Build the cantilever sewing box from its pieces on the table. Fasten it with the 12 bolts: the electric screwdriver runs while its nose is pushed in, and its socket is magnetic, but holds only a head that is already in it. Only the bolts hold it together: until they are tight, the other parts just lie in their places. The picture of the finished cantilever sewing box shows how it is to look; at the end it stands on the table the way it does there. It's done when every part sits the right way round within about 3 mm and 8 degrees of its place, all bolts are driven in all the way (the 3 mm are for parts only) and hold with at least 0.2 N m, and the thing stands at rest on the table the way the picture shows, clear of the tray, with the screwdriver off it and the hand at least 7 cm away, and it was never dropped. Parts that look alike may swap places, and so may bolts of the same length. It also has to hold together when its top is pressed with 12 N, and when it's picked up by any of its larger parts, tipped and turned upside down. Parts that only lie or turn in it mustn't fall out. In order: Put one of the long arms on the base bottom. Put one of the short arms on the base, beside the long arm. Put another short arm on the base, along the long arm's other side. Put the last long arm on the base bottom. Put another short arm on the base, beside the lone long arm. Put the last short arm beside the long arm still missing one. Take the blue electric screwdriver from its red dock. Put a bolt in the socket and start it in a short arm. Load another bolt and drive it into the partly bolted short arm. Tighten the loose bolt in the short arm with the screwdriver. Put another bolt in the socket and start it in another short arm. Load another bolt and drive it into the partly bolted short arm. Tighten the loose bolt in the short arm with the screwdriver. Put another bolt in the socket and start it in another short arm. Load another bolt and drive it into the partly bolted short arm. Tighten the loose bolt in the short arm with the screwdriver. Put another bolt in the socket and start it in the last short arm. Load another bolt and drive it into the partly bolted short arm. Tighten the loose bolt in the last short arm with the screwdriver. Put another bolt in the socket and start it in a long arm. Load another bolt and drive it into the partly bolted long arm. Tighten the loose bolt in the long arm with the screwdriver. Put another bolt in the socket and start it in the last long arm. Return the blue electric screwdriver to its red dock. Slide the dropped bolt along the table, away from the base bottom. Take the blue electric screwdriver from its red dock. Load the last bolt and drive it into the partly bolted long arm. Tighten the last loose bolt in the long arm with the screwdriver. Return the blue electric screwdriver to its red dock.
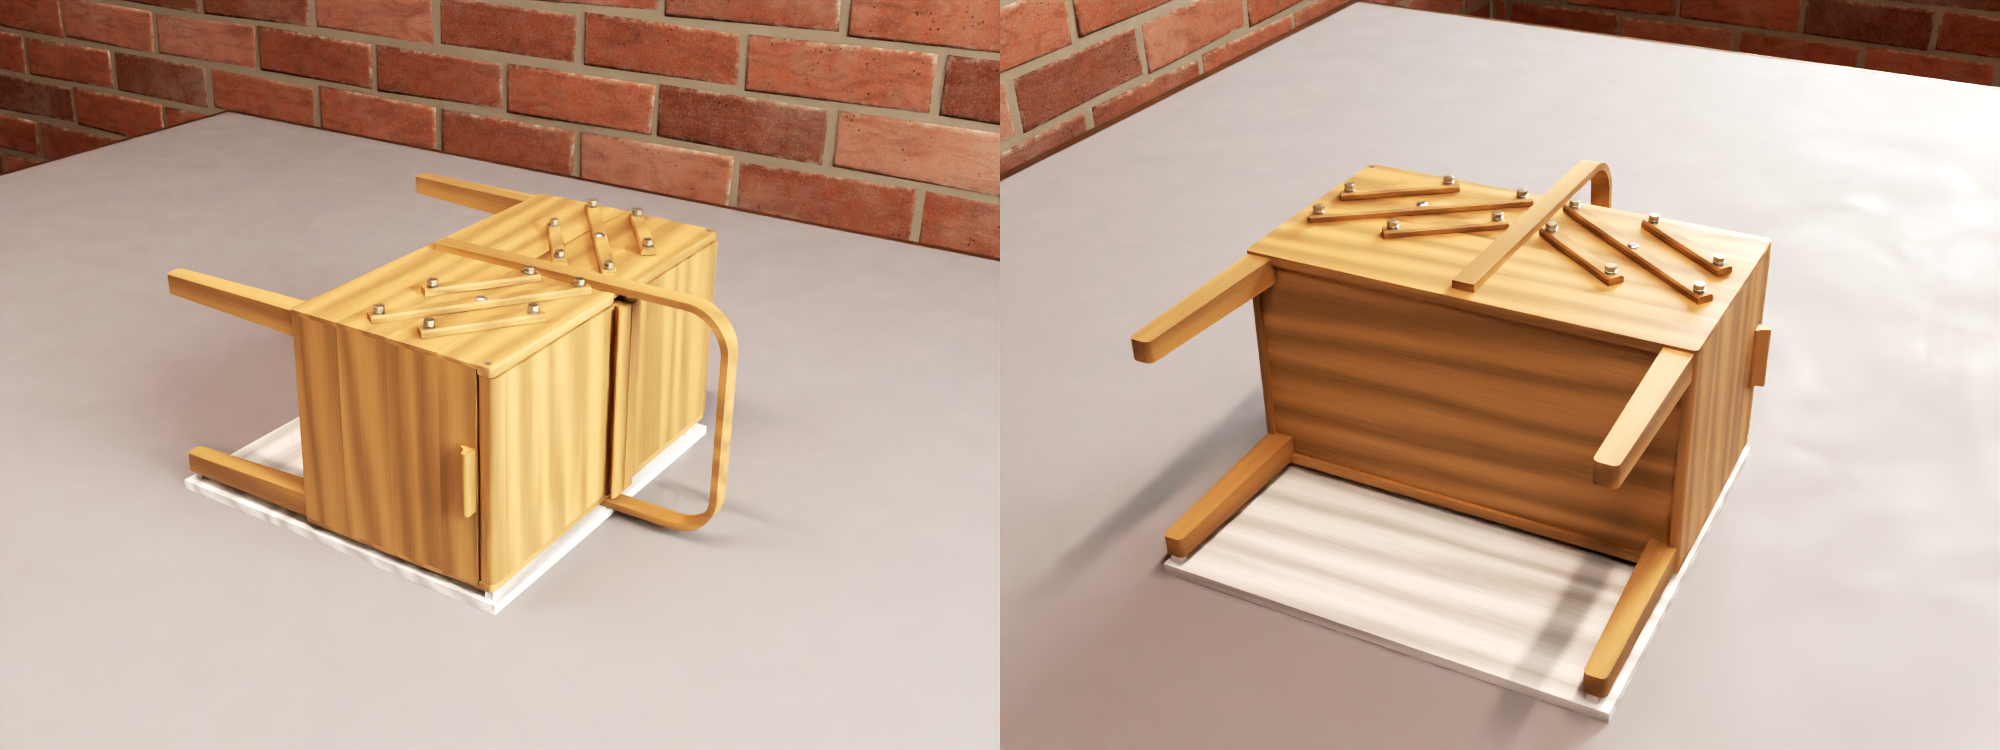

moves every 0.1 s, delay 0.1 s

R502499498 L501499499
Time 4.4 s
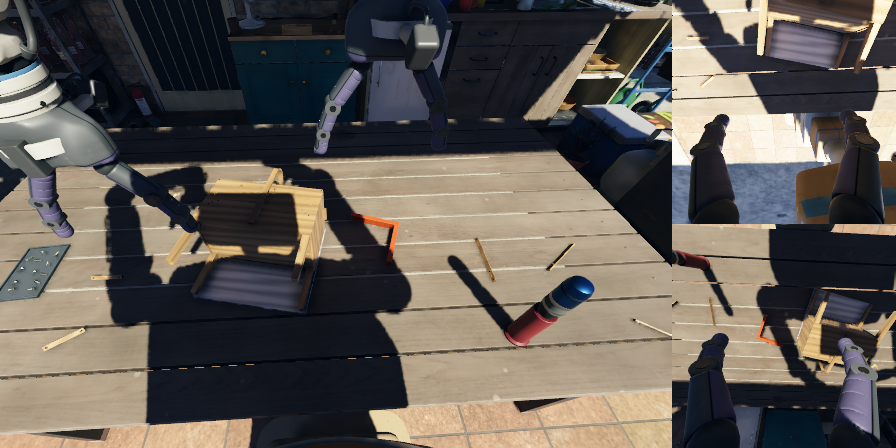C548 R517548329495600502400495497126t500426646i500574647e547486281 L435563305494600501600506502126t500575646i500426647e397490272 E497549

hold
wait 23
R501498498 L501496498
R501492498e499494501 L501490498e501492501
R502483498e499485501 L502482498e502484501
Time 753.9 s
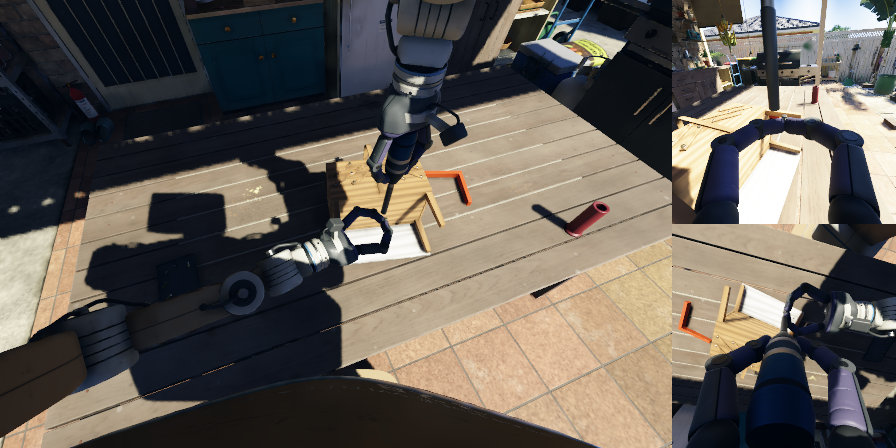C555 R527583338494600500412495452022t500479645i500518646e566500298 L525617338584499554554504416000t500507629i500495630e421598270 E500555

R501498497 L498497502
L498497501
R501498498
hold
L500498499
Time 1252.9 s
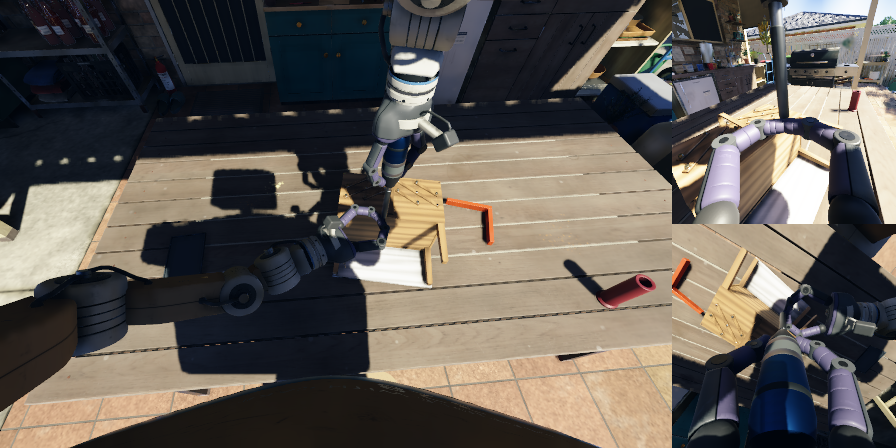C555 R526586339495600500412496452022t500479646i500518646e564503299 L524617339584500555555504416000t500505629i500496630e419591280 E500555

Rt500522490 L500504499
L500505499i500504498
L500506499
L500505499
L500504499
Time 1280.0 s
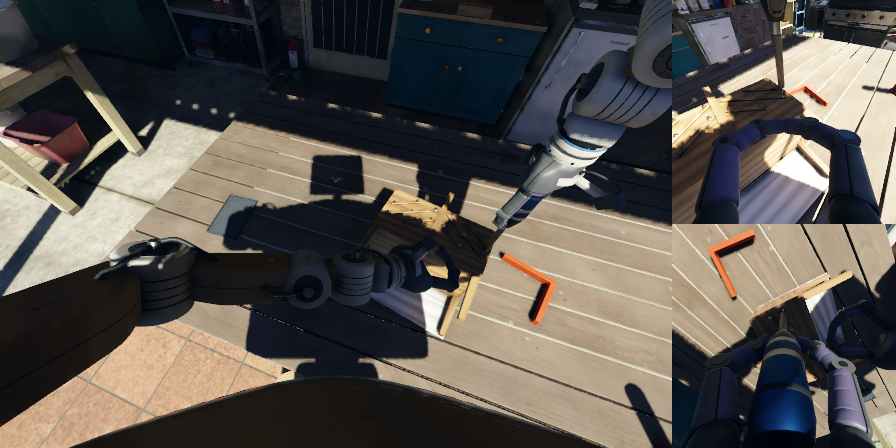C555 R580600327494600501412495452022t500479645i500518646e614509288 L557625319585537537538505408000t500505630i500496630e443584288 E500555

hold
hold
hold
hold
hold
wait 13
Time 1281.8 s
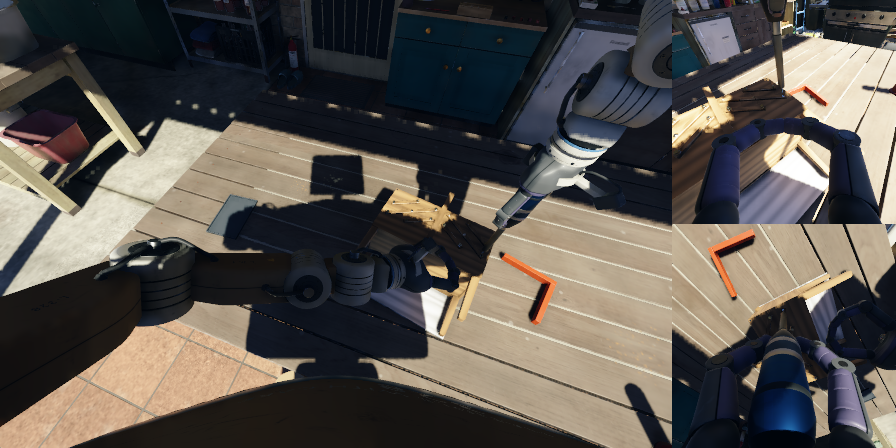C555 R580600327494600501412495452022t500479645i500518646e614509288 L557625319585537537538505408000t500505630i500496630e443584288 E500555

hold
hold
hold
hold
hold
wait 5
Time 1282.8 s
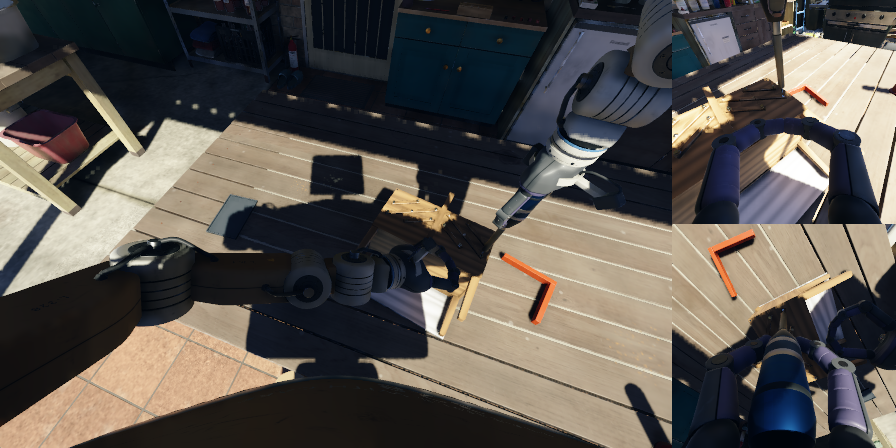C555 R580600327494600501412495452022t500479645i500518646e614509288 L557625319585537537538505408000t500505630i500496630e443584288 E500555

hold
hold
hold
hold
hold
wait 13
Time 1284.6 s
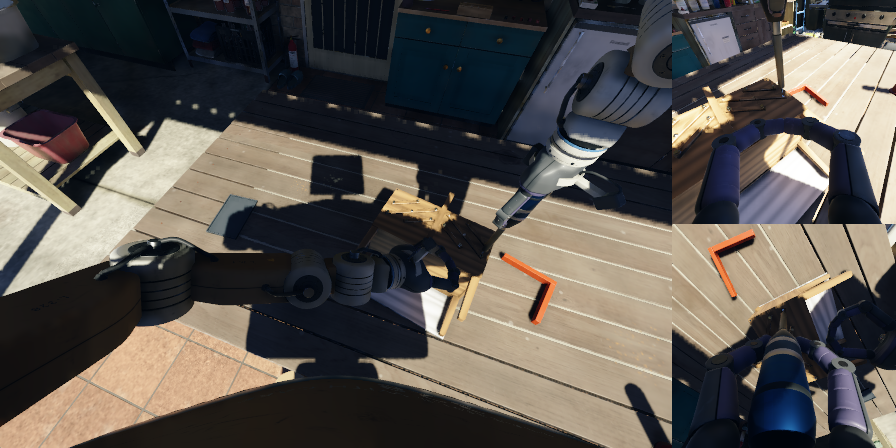C555 R580600327494600501412495452022t500479645i500518646e614509288 L557625319585537537538505408000t500505630i500496630e443584288 E500555

hold
hold
hold
hold
hold
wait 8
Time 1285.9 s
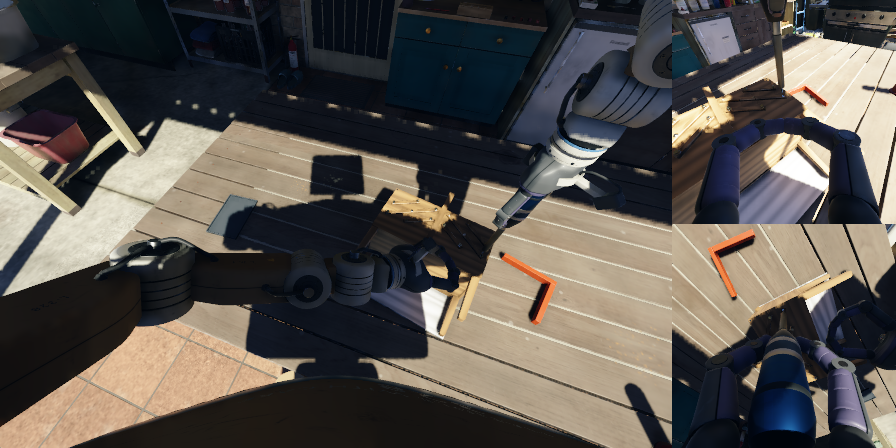C555 R580600327494600501412495452022t500479645i500518646e614509288 L557625319585537537538505408000t500505630i500496630e443584288 E500555

hold
hold
hold
hold
hold
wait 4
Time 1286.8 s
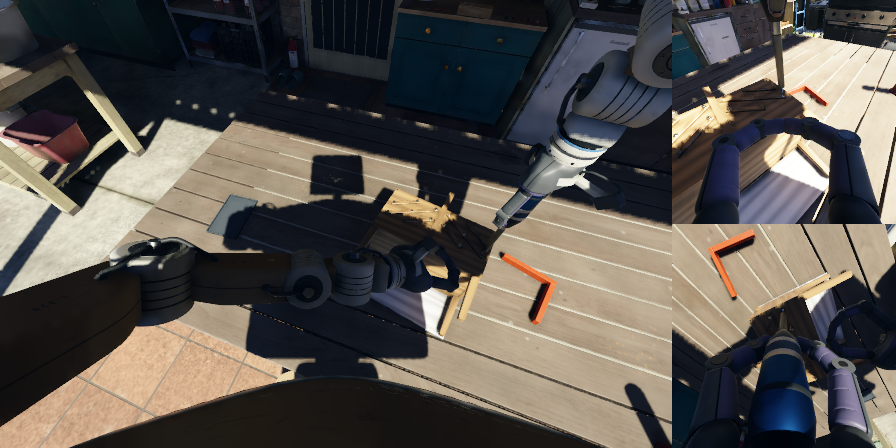C555 R580600327494600501412495452022t500479645i500518646e614509288 L557625319585537537538505408000t500505630i500496630e443584288 E500555

hold
hold
hold
hold
hold
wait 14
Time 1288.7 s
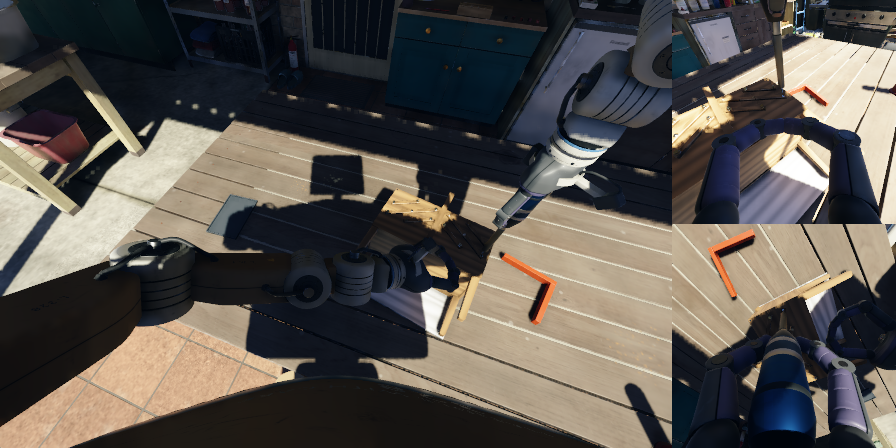C555 R580600327494600501412495452022t500479645i500518646e614509288 L557625319585537537538505408000t500505630i500496630e443584288 E500555

hold
hold
hold
hold
hold
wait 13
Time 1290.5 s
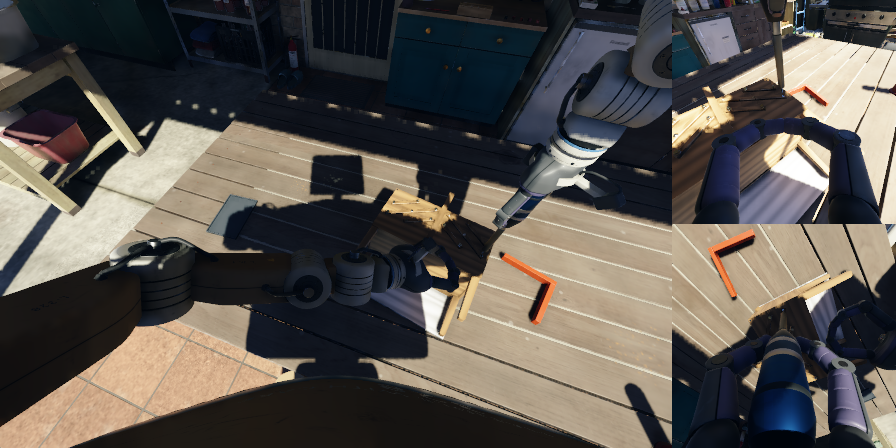C555 R580600327494600501412495452022t500479645i500518646e614509288 L557625319585537537538505408000t500505630i500496630e443584288 E500555

hold
hold
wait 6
R499499498
hold
R500500498
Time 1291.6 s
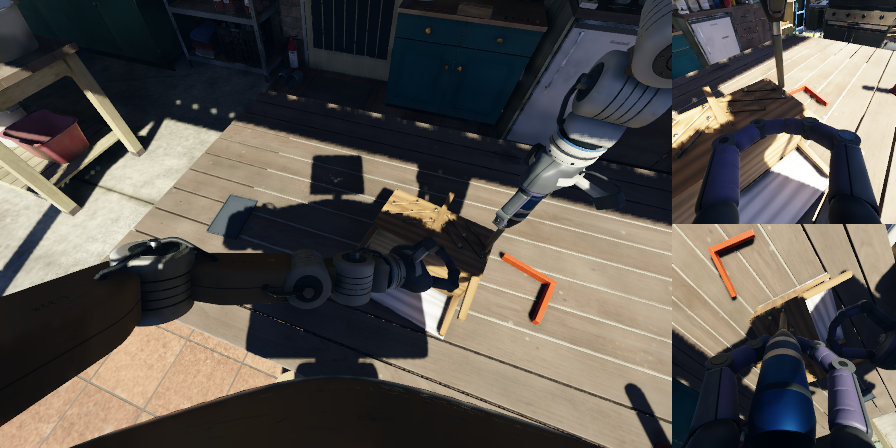C555 R580600327494600501412495452022t500479645i500518646e614510288 L557625319585537537538505408000t500505630i500496630e443584288 E500555

R500500498
hold
R499499498
hold
hold
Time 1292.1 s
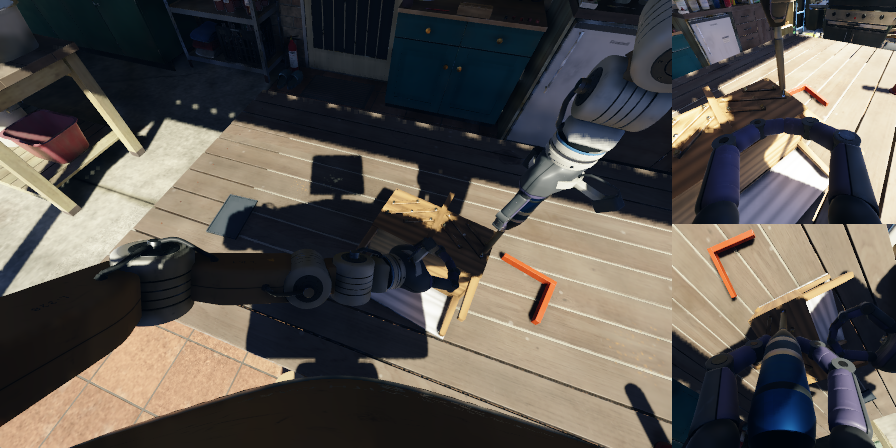C555 R580601327494600501412495452022t500479645i500518646e614510288 L557625319585537537538505408000t500505630i500496630e443584288 E500555

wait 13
R499499498
R499501499
R500501499
hold
Ri500470484
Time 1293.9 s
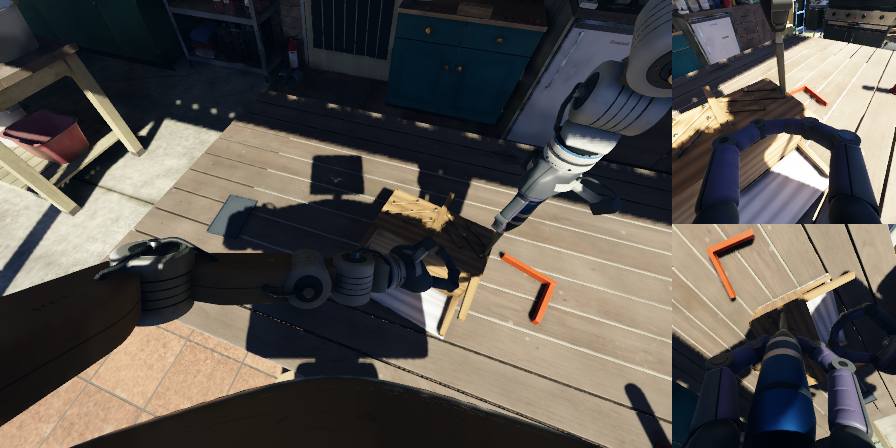C555 R580603327494600501412495452022t500479645i500518646e614511288 L557625319585537537538505408000t500505630i500496630e443584288 E500555

hold
hold
hold
hold
hold
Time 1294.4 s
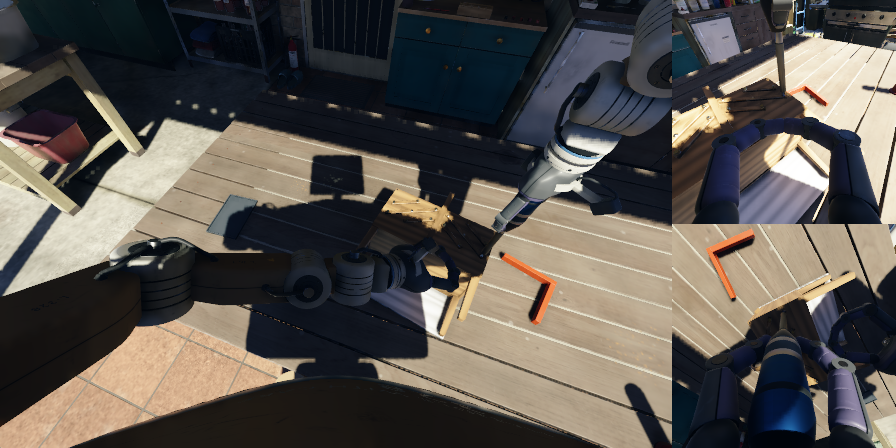C555 R580603327494600501412495452022t500479645i500518646e614511288 L557625319585537537538505408000t500505630i500496630e443584288 E500555

hold
hold
hold
hold
hold
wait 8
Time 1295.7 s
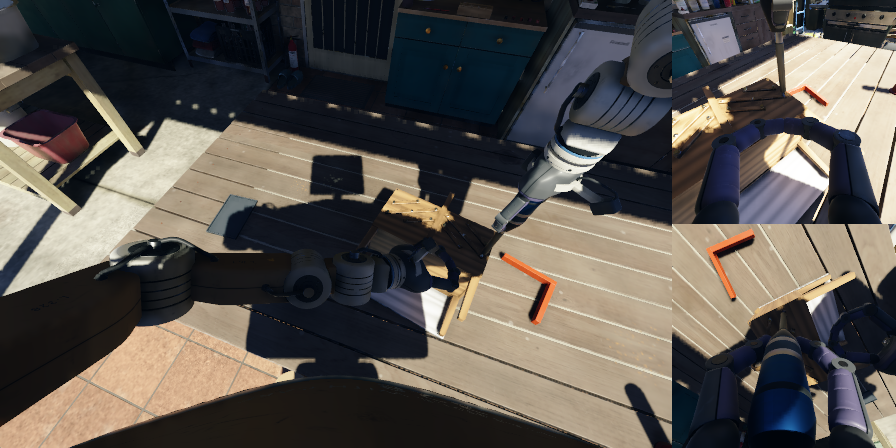C555 R580603327494600501412495452022t500479645i500518646e614511288 L557625319585537537538505408000t500505630i500496630e443584288 E500555

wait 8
R498498498
R498499498
R498499499
R498499500
R498499499
R499499499
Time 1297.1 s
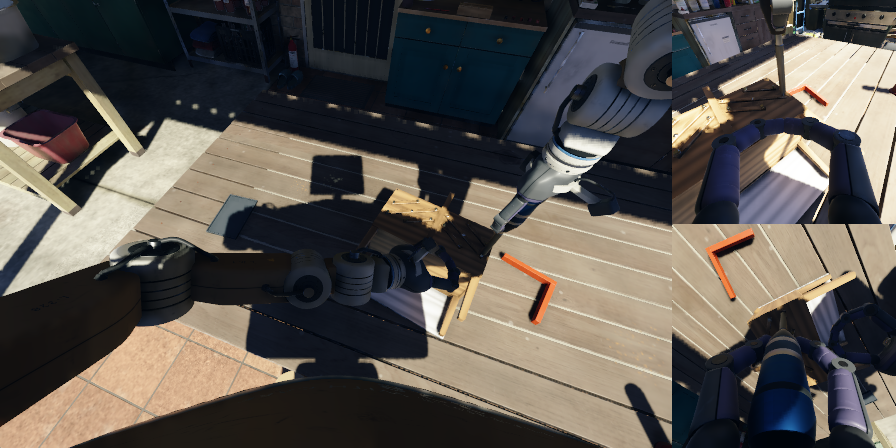C555 R580603327494600501412495452022t500479645i500518646e614511288 L557625319585537537538505408000t500505630i500496630e443584288 E500555

R500498498
R499497497
hold
R498498498
R497498499
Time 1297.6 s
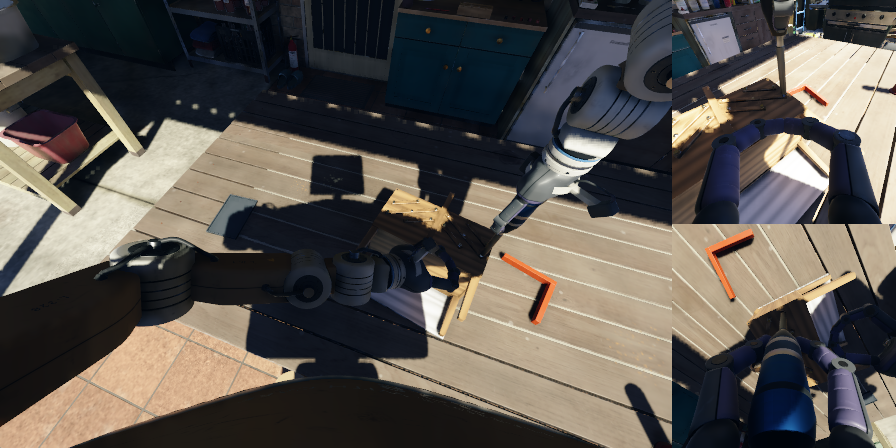C555 R580603326494600501412495452022t500479645i500518646e614511288 L557625319585537537538505408000t500505630i500496630e443584288 E500555

hold
R498498500
R499498500
R500498500
R500498499
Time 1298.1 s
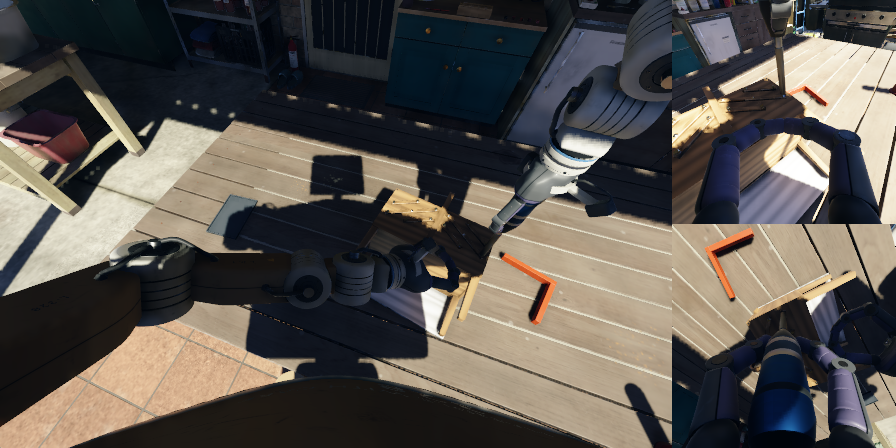C555 R580604327494600501412495452022t500479645i500518646e614512289 L557625319585537537538505408000t500505630i500496630e443584288 E500555

R499499498
R499500498
R499501498
R499502498
R499502498t500521491
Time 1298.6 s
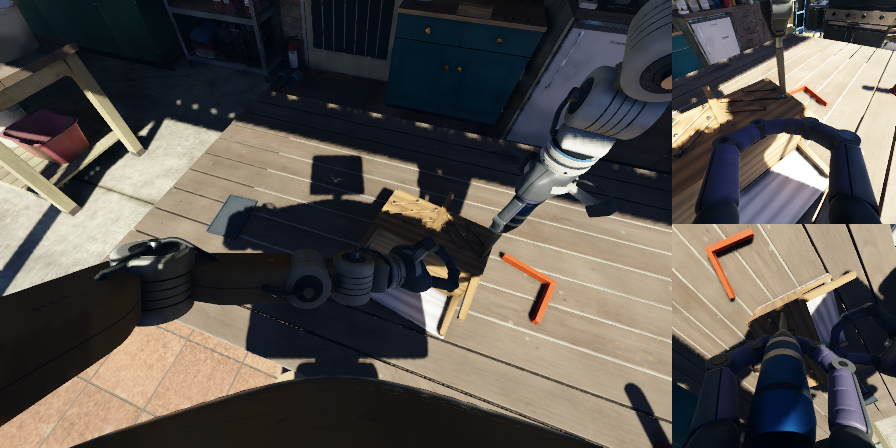C555 R580604327494600501412495452022t500479645i500518646e614512289 L557625319585537537538505408000t500505630i500496630e443584288 E500555

R499502499
R499502499
hold
hold
hold
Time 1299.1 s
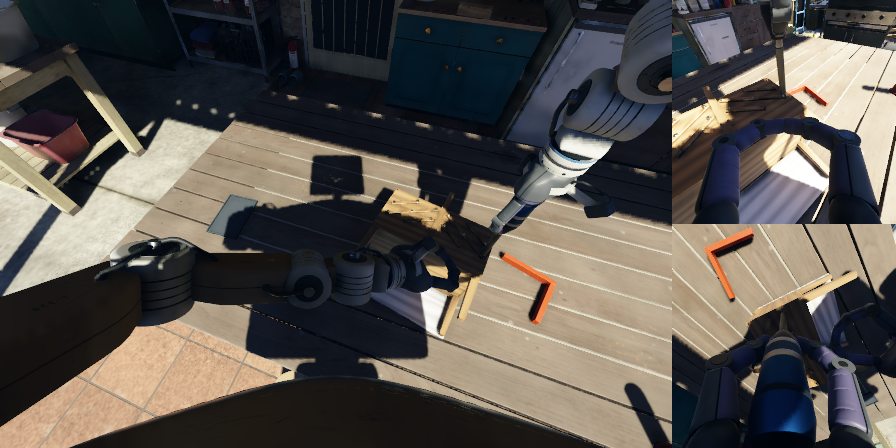C555 R580605327494600501412495452022t500479645i500518646e614512289 L557625319585537537538505408000t500505630i500496630e443584288 E500555

hold
hold
hold
hold
hold
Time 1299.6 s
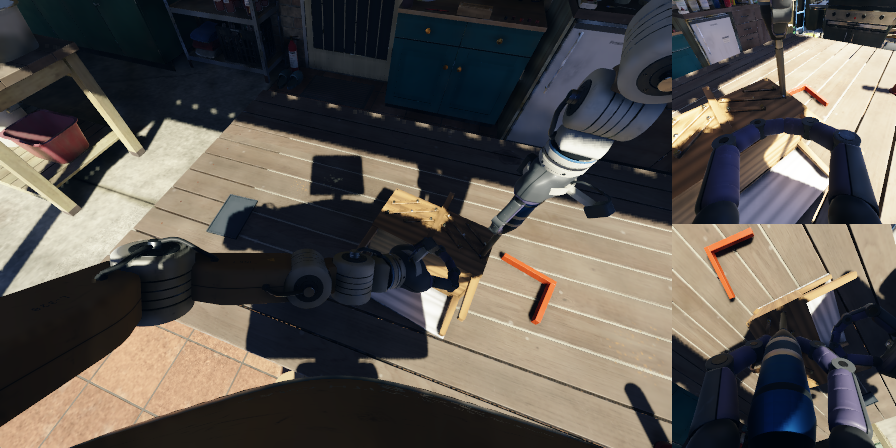C555 R580605327494600500412495452022t500479645i500518646e614512289 L557625319585537537538505408000t500505630i500496630e443584288 E500555

hold
hold
R499499498
hold
hold
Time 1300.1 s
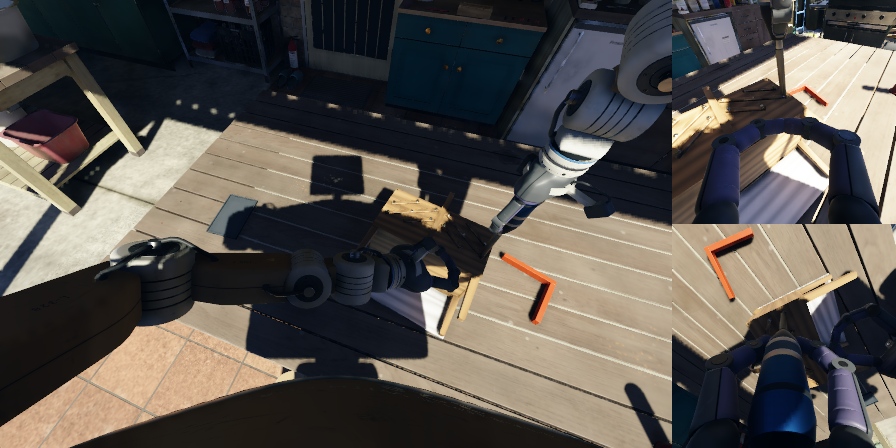C555 R580604327494600501412495452022t500479645i500518646e614512289 L557625319585537537538505408000t500505630i500496630e443584288 E500555

hold
hold
hold
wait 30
R499497499 L496497498t500495497i500508495
R499493499 L490492496t500491493i500514490
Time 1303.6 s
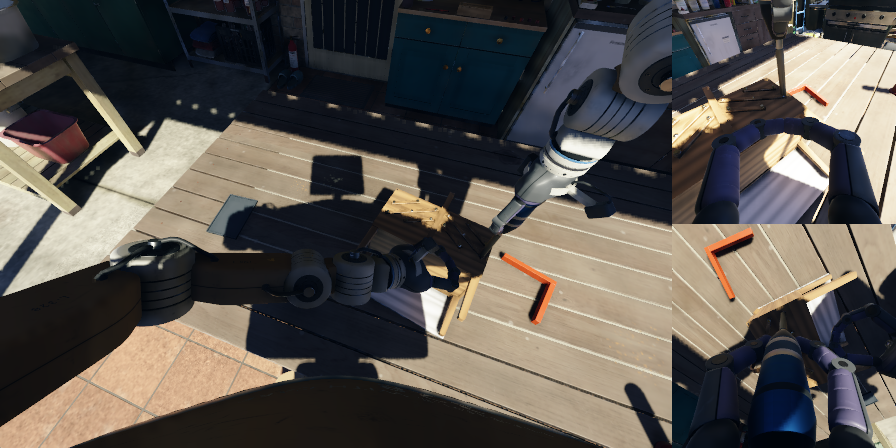C555 R580604327494600501412495452022t500479645i500518646e614512289 L557625319585537537538505408000t500505630i500496630e443584288 E500555

R499488499 L482487494t500487491i500519486
R498482498 L471481491501501501500e471492510
R497480495 L464479490502502504500
R496479487 L458478493503505508500t500489492i500517487
R496482478501501500500e506489489 L456480498504508512500i500517488e464466521
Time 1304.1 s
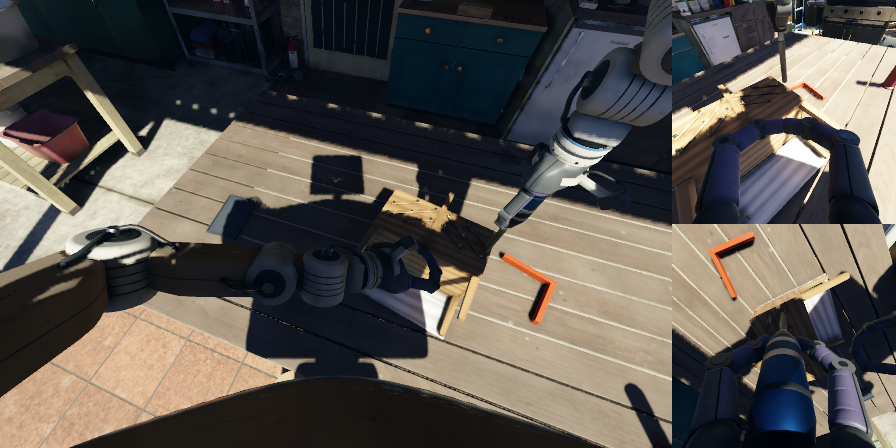C555 R579598326494600501412495452022t500479645i500518646e615509287 L544617315585539536536508407000t500504630i500496630e430582291 E500555

R495490470 L453481505505512516500
R494498468501500501500 L452483509505514518500
R495500475 L451484510505515519500e475445518
R496499485 L452484508504516518500
R497499492 L451484508504518518500
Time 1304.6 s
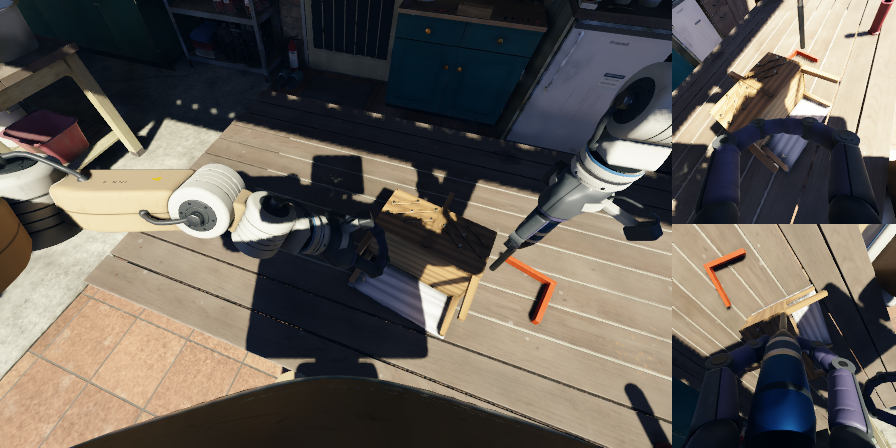C555 R577596312493600503412495453022t500479645i500518646e620507281 L518607319576561521506526404000t500504630i500496630e411555302 E500555

L453486507503517517500t500492494i500514491
L452486507502516516500t500490493i500516489e486457501
R499497499 L452488504500514515500t500491494i500515490
L449490502499511515500t500496496i500508494
L448494500498507514500t500503499i500498498
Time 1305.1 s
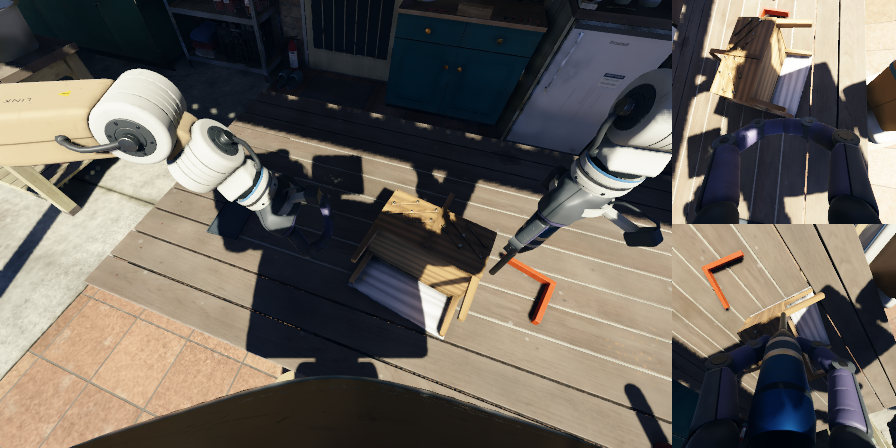C555 R577596312493600502412495453022t500479645i500518646e620507281 L497602322562578507477527407000t500505630i500496630e403539302 E500555

L449496497497503514500t500507500i500493500
L449498494496500514500t500508501i500491501
L449500492497497514500e485483490
L449502491497494514500t500505501i500494501
L449503491498493514500t500503500
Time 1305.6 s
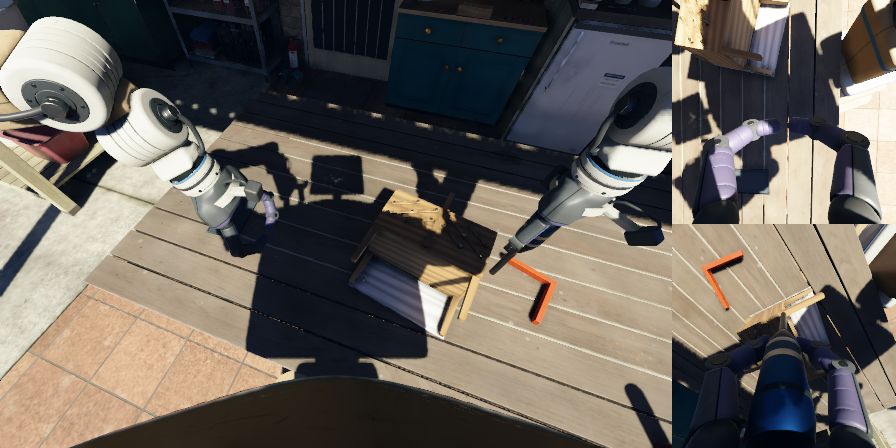C555 R577595312493600502412495453022t500479645i500518646e620507281 L470602320543590503471517406008t500513630i500488630e394528297 E500555

L450503491498493513500t500504500i500496500
L450504492498493513500
L449503493498493514500t500504500i500496500e489488489
L450503493499493514500e491482489
L453502492500493513500t500503500i500496500e493480489
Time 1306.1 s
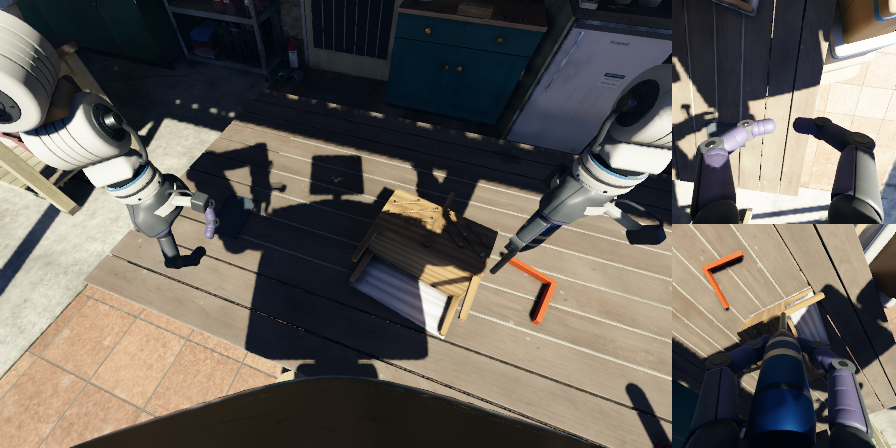C555 R577595312493600502412495453022t500479645i500518646e621507281 L441604316518598504481508402020t500519630i500482631e384522288 E500555

L457502493500494512500t500502500e495482490
L463502494500494511500t500502500
L472501495500496508500
L482500496500497505500
L492500497
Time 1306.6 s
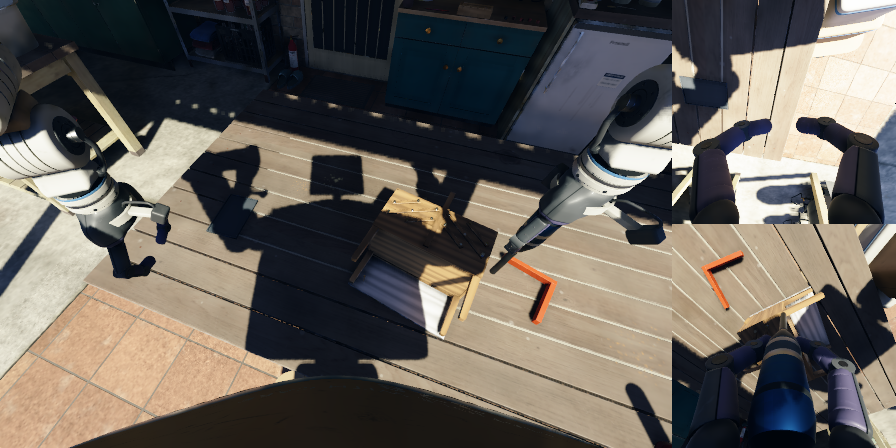C555 R577595312493600502412495453022t500479645i500518646e621507281 L424605314503600506488506401025t500521630i500480631e381517284 E500555

hold
hold
hold
B500499499
B497493491
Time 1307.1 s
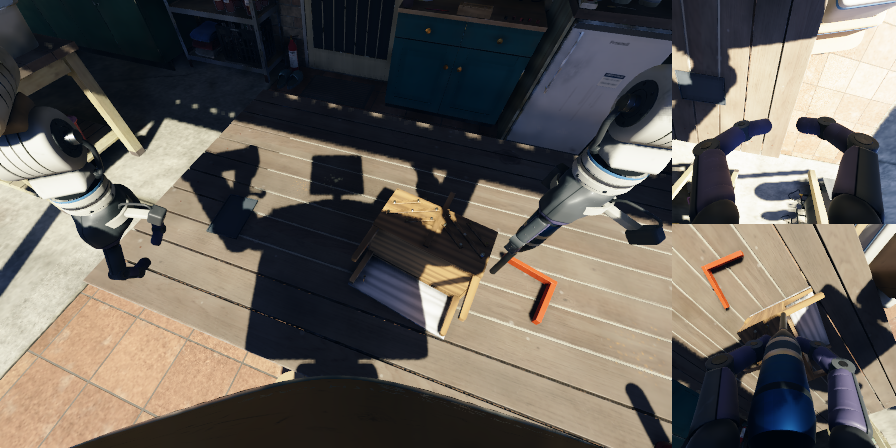C555 R577595312493600502412495453022t500479645i500518646e621507281 L422606313502600506489506401025t500521630i500479631e381517284 E500555

B492481476
B486469460
L506496497 B482460449
B481456444
B482458446
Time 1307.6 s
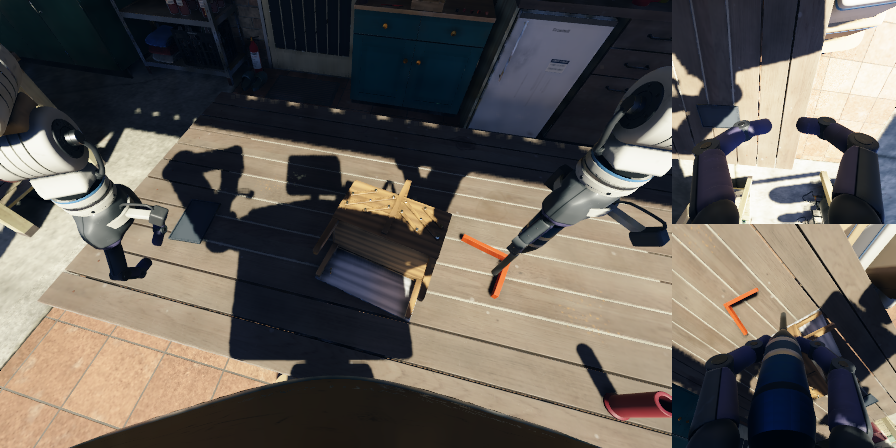C555 R578595311493600502412495453022t500479645i500518646e618507283 L423605313502600506489506401025t500521630i500479631e378517282 E500555

L497500499500500500500 B484465454
B489475468
B495487484
B498489487
L497500501 B497479475
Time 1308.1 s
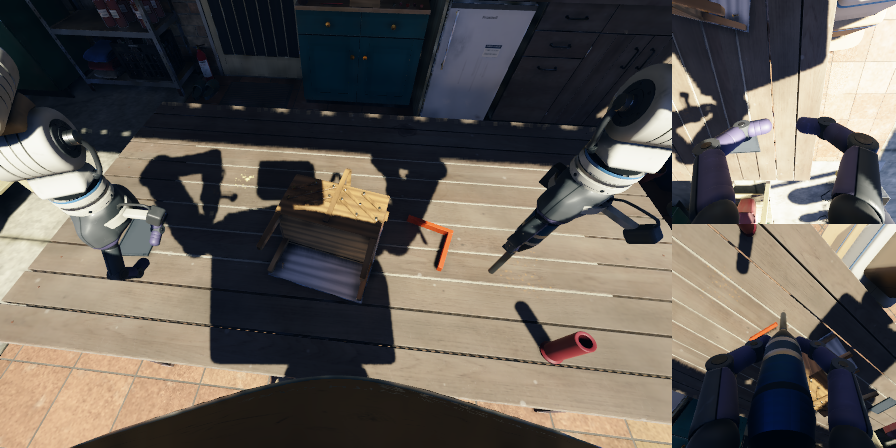C555 R577595312493600502412495452022t500479645i500518646e620507282 L422606314502600506489506401025t500521630i500479631e381517284 E500555

B494465460
B493456449
B492452444
B492454447
B494462456
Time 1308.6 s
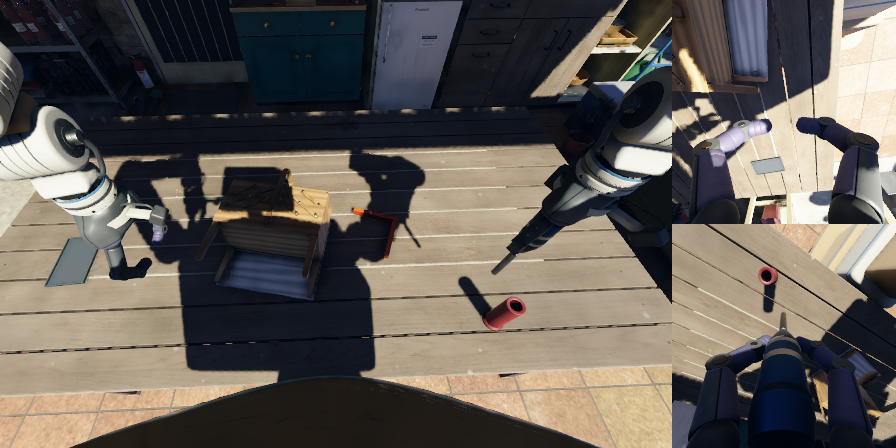C555 R578596312492600502412494453022t500479645i500518646e616507282 L422605313501600506489506401025t500521630i500479631e377517282 E500555

B496474470
B498489487
hold
hold
hold
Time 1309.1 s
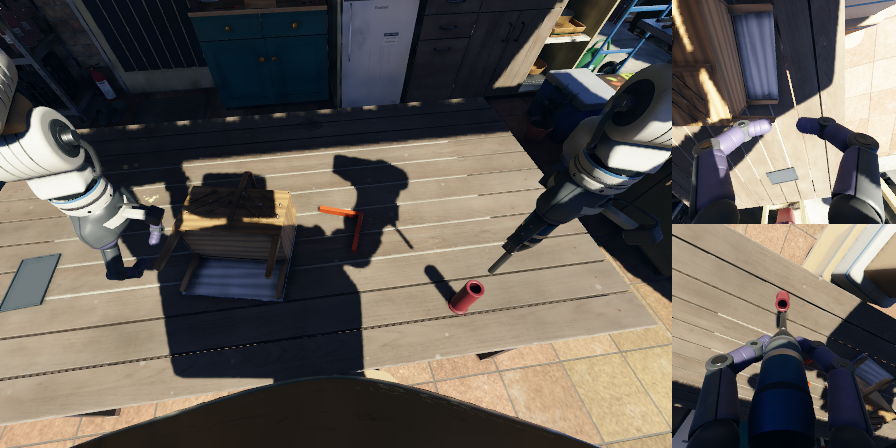C555 R576595312493600502412495452022t500479645i500518646e620507281 L422606313502600505489506401025t500521630i500479631e380517284 E500555

hold
hold
hold
hold
hold
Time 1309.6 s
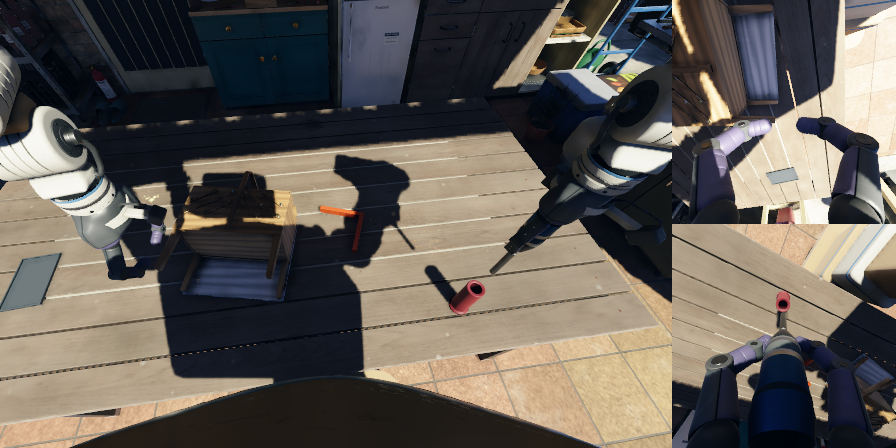C555 R577595312493600502412495453022t500479645i500518646e620507281 L422605313501600506489506401025t500521630i500479631e381517284 E500555

hold
hold
hold
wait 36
R500503498
R501510498
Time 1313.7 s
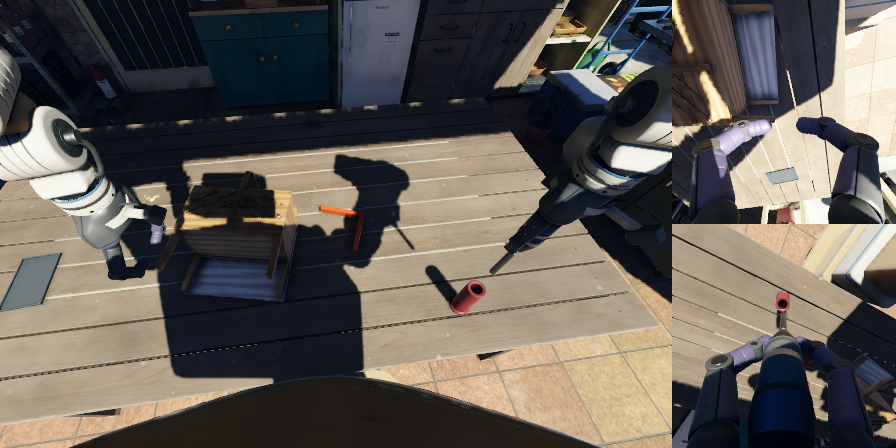C555 R577595312493600502412495453022t500479645i500518646e621507281 L422605313501600506489506401025t500521630i500479631e381517284 E500555

R501519498
R502526498
R502528498
R501528498
R500527498
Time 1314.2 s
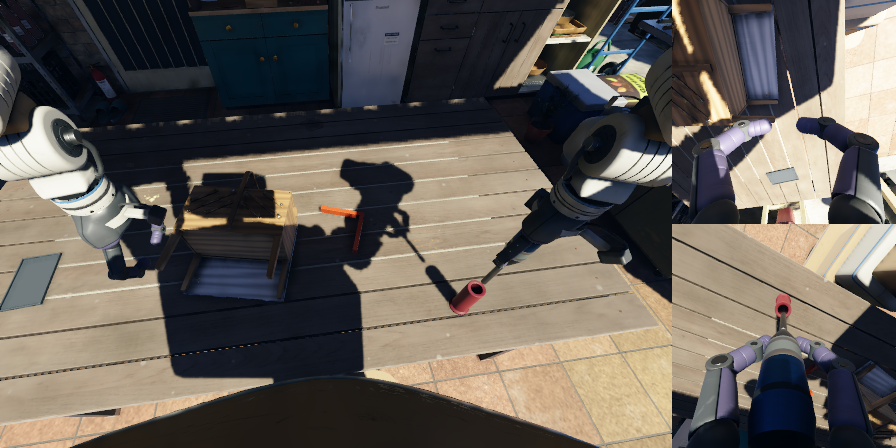C555 R578608312493600502412495453022t500479645i500518646e621514284 L422605313501600506489506401025t500521630i500479631e381517284 E500555

R500526498
R500526499
R500525499
R501524499e499522505
R502524499
